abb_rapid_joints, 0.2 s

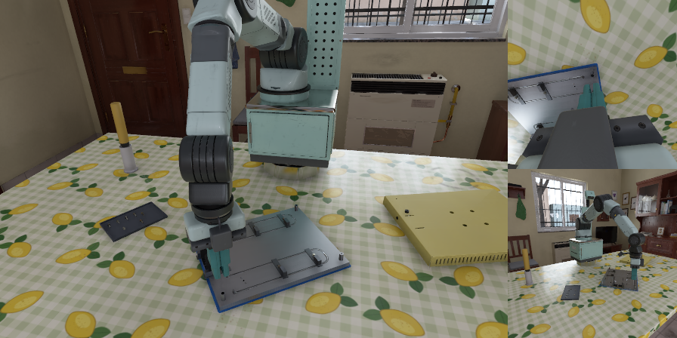R joints 10 63 15 77 -20 43 -25, 583 -40 840, 0 0 -100, 60 -80 0, 5. Camera 1001 154 1282, -85 -25 -46, -26 96 -4
MoveAbsJ [9.9,62.6,15.0,77.0,-20.1,42.7,-24.6], vmax, fine, tool0;
g_MoveTo 5.2;

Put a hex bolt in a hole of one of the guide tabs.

MoveAbsJ [12.9,56.0,15.1,87.5,-20.2,39.2,-25.2], vmax, fine, tool0;
g_MoveTo 0.0;
